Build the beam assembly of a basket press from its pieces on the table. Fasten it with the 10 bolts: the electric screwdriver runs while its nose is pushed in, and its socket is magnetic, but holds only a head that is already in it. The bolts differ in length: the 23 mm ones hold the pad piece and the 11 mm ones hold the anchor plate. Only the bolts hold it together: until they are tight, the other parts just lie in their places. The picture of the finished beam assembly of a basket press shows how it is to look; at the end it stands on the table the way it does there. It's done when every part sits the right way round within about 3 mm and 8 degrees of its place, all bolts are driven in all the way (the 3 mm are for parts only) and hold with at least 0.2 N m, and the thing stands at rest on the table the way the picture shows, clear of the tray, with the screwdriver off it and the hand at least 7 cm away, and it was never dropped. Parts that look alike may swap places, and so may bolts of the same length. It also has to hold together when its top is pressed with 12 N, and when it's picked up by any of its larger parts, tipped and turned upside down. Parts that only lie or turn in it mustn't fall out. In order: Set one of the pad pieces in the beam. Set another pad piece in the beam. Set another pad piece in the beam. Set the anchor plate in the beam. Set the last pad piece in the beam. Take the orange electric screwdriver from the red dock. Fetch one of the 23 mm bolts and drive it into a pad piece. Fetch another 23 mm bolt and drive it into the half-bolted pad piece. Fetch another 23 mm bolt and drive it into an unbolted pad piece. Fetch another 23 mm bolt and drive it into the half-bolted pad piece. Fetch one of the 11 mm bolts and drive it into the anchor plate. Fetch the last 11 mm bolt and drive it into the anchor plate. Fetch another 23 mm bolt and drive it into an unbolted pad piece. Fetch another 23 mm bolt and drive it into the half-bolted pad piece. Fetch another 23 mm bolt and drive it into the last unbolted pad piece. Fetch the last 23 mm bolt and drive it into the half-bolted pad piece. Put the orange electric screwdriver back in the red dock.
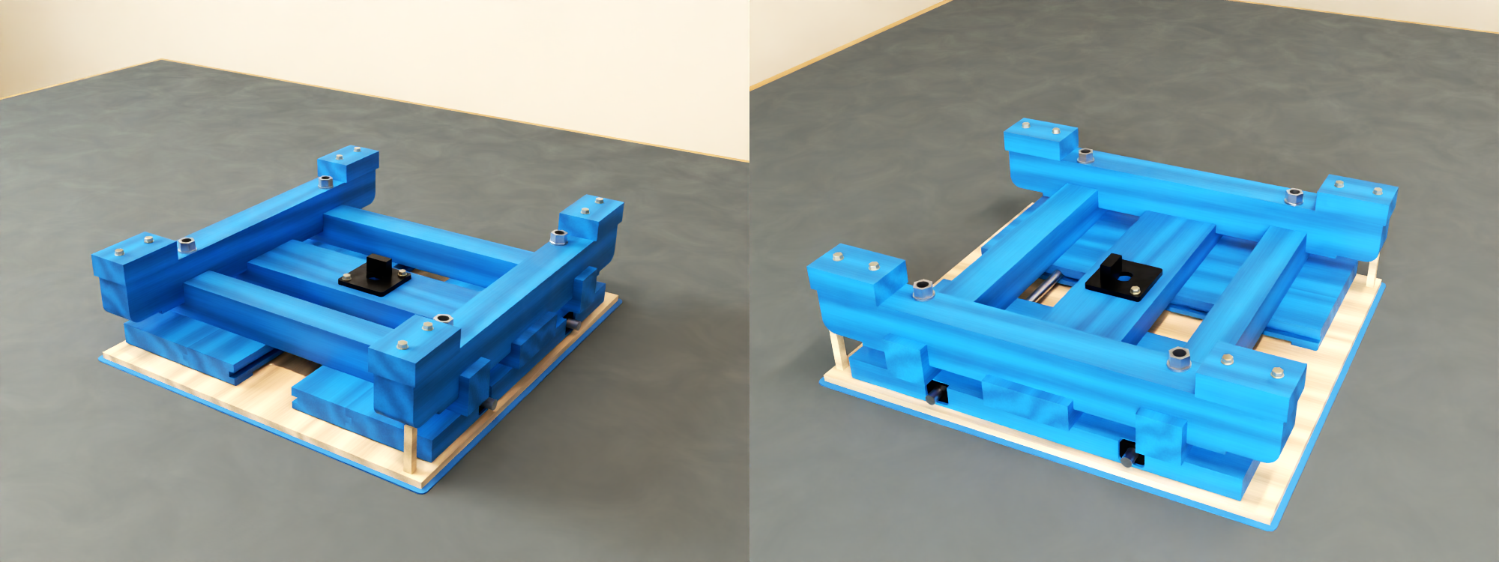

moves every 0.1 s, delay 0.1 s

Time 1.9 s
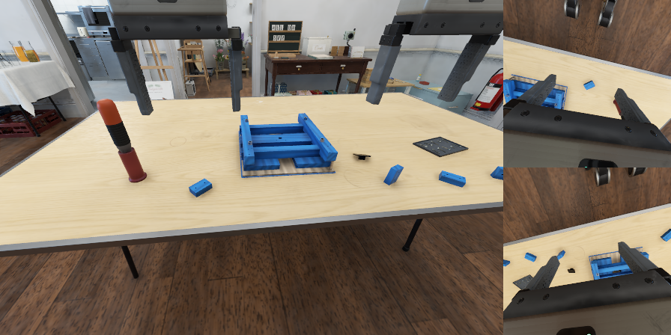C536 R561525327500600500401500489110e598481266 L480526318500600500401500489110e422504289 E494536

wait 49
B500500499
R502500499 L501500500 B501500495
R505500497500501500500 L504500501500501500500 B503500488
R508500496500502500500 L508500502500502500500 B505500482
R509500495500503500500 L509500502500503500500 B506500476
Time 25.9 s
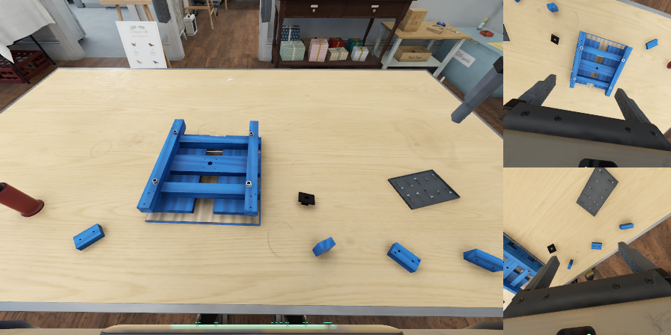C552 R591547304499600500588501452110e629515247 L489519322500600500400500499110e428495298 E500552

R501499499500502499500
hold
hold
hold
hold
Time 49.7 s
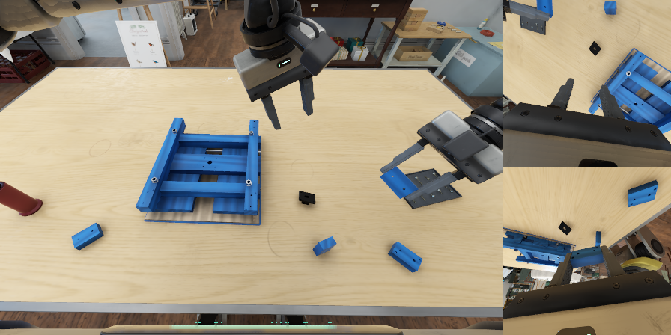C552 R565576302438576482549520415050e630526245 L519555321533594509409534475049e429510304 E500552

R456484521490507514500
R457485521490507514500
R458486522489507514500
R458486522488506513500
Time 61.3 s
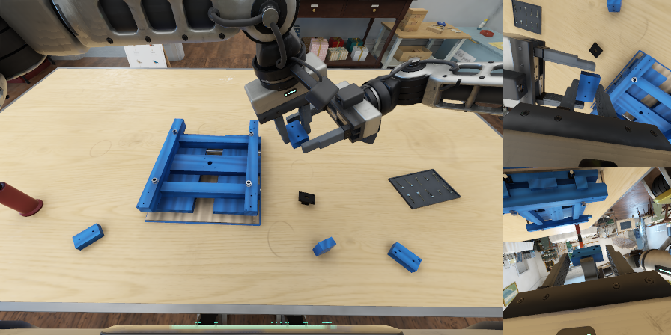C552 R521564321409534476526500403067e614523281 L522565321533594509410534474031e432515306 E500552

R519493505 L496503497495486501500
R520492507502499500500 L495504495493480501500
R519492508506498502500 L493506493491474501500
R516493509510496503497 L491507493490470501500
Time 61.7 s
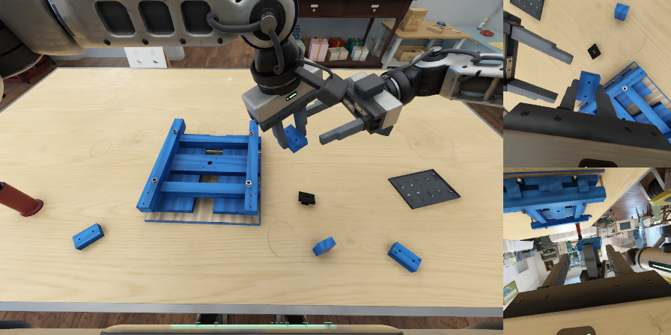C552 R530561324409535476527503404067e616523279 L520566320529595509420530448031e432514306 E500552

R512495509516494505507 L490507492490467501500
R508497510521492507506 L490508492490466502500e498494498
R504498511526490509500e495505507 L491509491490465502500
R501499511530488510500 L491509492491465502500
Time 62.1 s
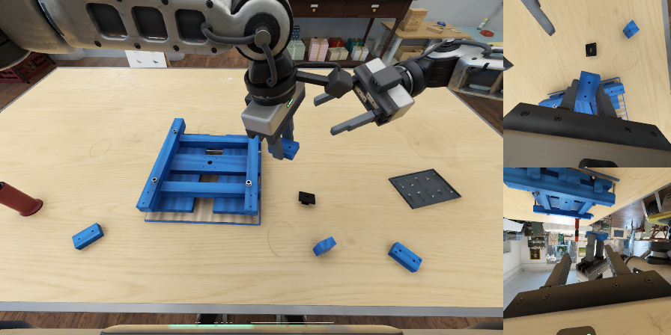C552 R535558328409533475535531412062e617524279 L516570316523597507455517412031e431513305 E500552

R499499512532488510500 L490509492491465502500
R499500512533489510495 L490510492492464502500
R499500512533489511500 L490510492493464502500
R499500511533488511500 L490510491493464502500
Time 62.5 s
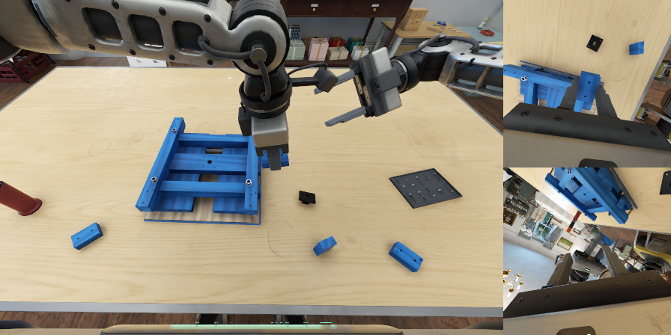C552 R536558333408530475539574445057e614527280 L512574311517598505507504400031e431511305 E500552

R499501511533489511500 L491511491493464502500
R499502512533490511495 L491511491494464503500e502495500
R500502513533490511500 L491511492495464503500
R499503512532490511497 L491511492496465503500
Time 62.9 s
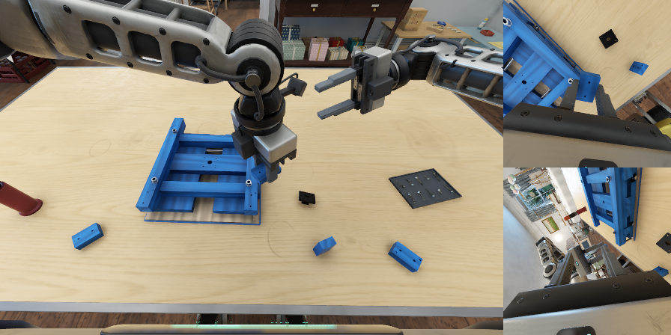C552 R534558339408527473529596496052e610532286 L507579308511599503560496420031e430511305 E500552

R497504509528491510500 L491512492496464503500
R495504507524492508500 L491512492496464504500
R494503505519494506500 L491513492497467503500
R495503503514496505500 L492514493498471503500
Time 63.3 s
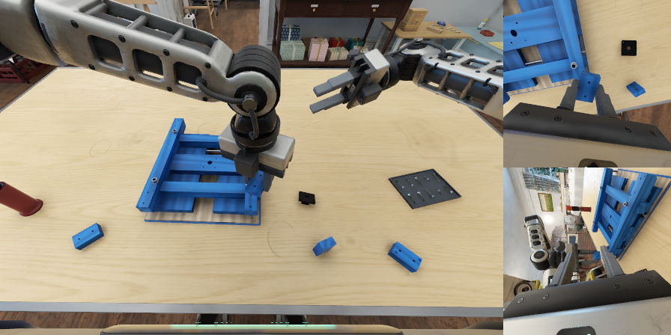C552 R532560343408525471513592538049e605537290 L503584305504600502593497463031e431511305 E500552

R495502501508498503500 L494513494499477503500
R496502500503499501500 L495513495499483502500
L497511497499489501500
R499500500 L498509499500494500500
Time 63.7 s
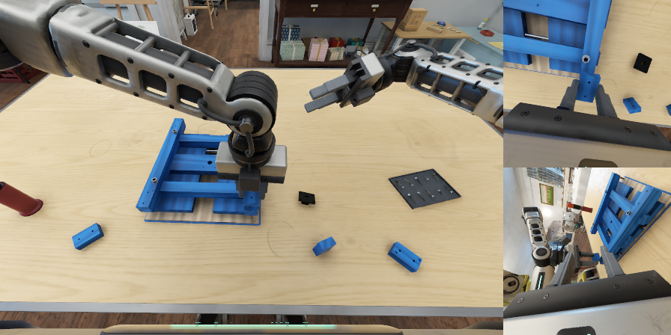C552 R531561343408525471508588548049e604539291 L500590302501600500600500494031e432512305 E500552

L500507500500497500500
L500505500
hold
hold
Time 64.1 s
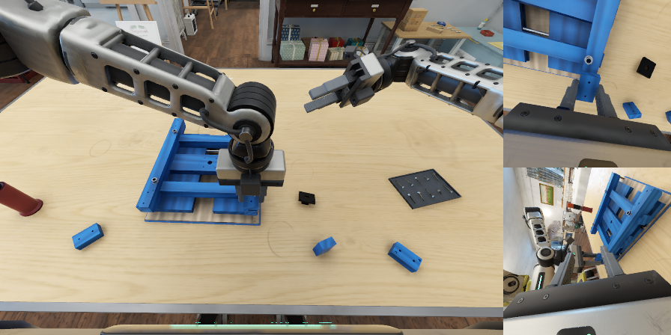C552 R530561343408525471508588547049e604539291 L500593302500600500600500498031e432514306 E500552

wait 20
L500501500
L499502500
L499503500
L500504500
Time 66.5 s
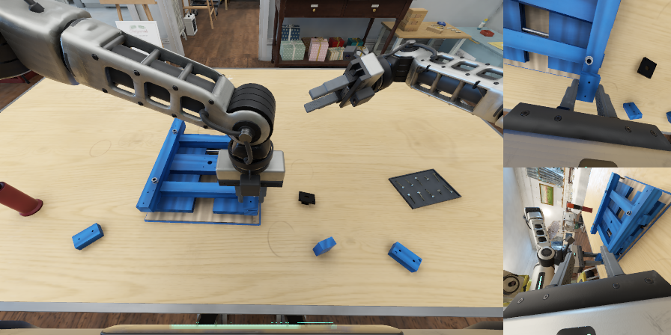C552 R530561343408525471508588547049e604539291 L500594302500600500600500498031e432514306 E500552

L500504501
L500503501
L500502500
hold
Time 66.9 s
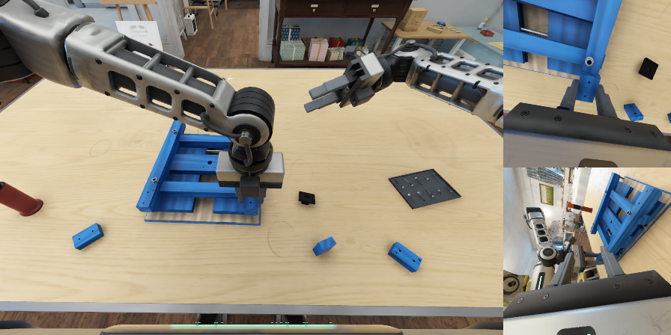C552 R530561343408525471508588547049e604539291 L500595302500600500600500498031e432515306 E500552

hold
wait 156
L500501500500500500517
R500500500499501499500
R500499499497502498500 L500500500
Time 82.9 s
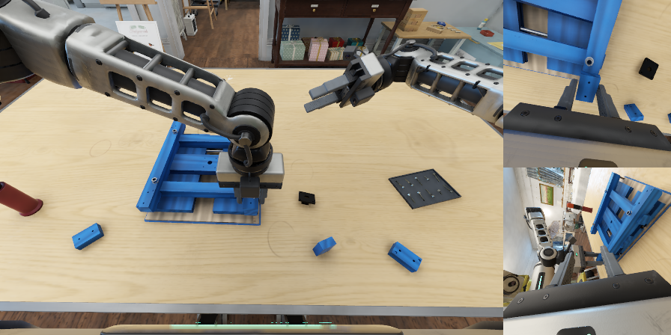C552 R530561343408525471508588547049e604539291 L500595302500600500600500498048e432515306 E500552

R500498499493504495500e504491498
R499497499489506493500 L500499501
R499497499486507491500 L500498500
R500497499483509489500 L500496500
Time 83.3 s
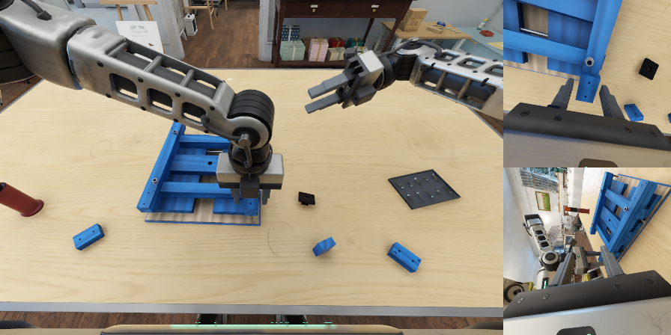C552 R530561343408528474517591537049e606536290 L500596302500600500600500498048e432515306 E500552

R500496499481511488500 L502491499501502500500
R500496498480512487500 L504488498501504500503
R500496498479513487500 L509487495500508500500
R500496498479514488500 L515486492499512500493
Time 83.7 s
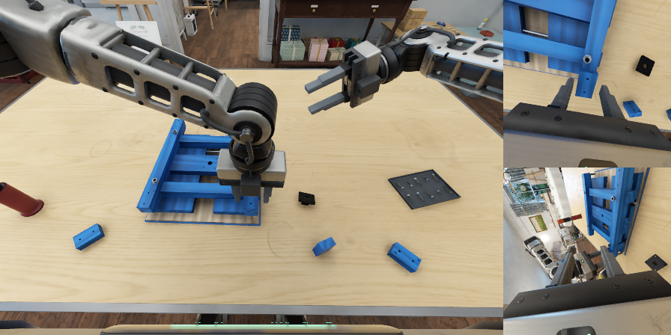C552 R530559342410539479538592507049e608530288 L500592302500600501600500495050e432514306 E500552

R499497497480515488500 L523489488500519500500
R499497498481516488500 L531493484500525500496
R500497498481516489500e502481495 L535497482500529501500
R500497498481516490500 L537500480500532500496e540502499
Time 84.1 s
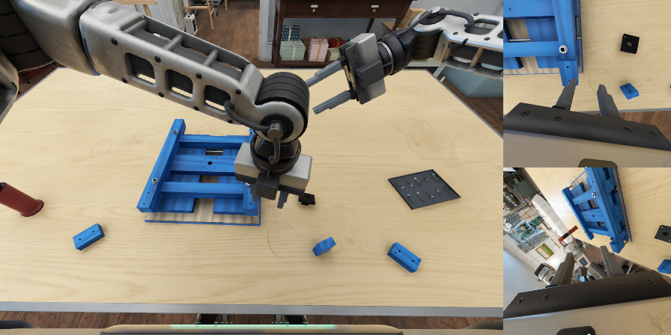C552 R530558341415550486552580469049e611523286 L510587297501600501595500467040e442512306 E500552

R500497498481517490500 L537502479500533500500
R500497498482518490500 L537505480500533500496
R499500498484517491500 L534510482500529500500
R497500498486515493500 L530512484500525499500
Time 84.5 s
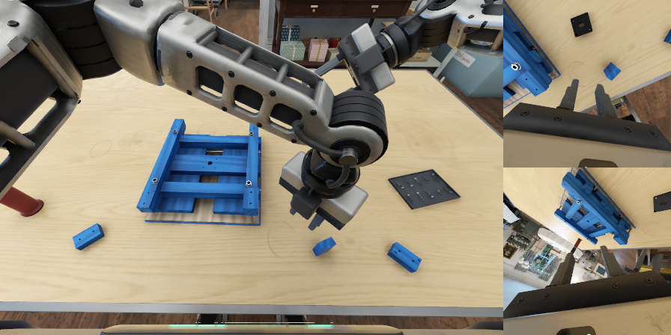C552 R530556340420560492550558435049e611515284 L527588288500600500567500426032e460514306 E500552

R496502498489511495500 L523514487500519499500
R495503499492508496500 L516514491500513500500
R495503500495506497500 L509512495500508500500
R496502500 L504509497
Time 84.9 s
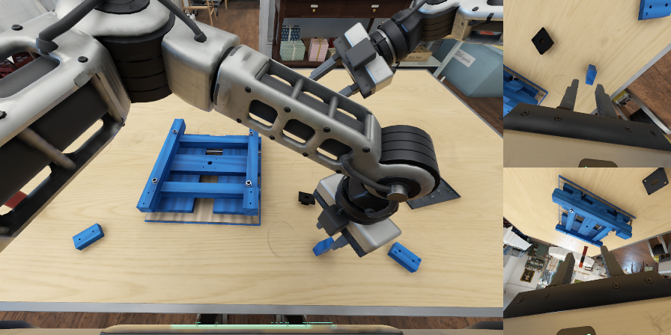C552 R528557340425566495541541418049e610510284 L538594282500600500541500409032e472519303 E500552

R497502500 L502505498
L501502500500500500500
R500500500500500500500
hold
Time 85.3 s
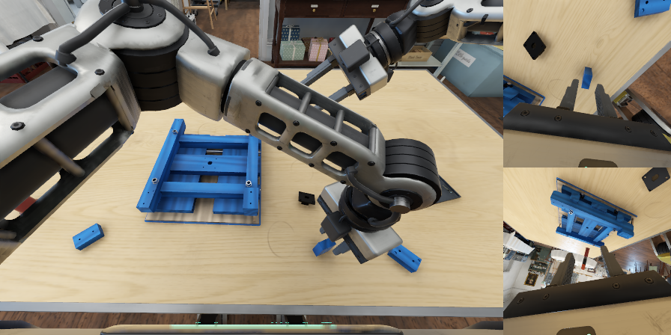C552 R527558340425567496539539417049e609510284 L539597281500600500539500408032e474521302 E500552

hold
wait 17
L499503500
L499507500
L499513501
